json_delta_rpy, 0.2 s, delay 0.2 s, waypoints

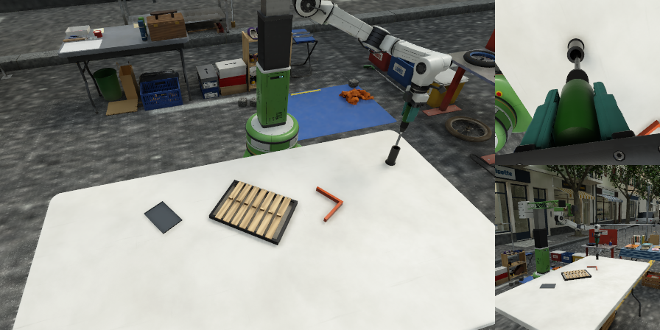R 779 329 278, 0 -1 -100, 98 -18 0, 37. Base. Camera 1681 -601 1032, -71 16 -68, 25 97 -3

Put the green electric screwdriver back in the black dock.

{"arm": {"position": {"x": -1.7, "y": 6.4, "z": -34.3}, "rotation": {"roll": -2.8, "pitch": 0.7, "yaw": 0.1}, "grip": 0.00}, "base": {"forward": -0.1, "left": 0.3, "turn_left": 0.0}}
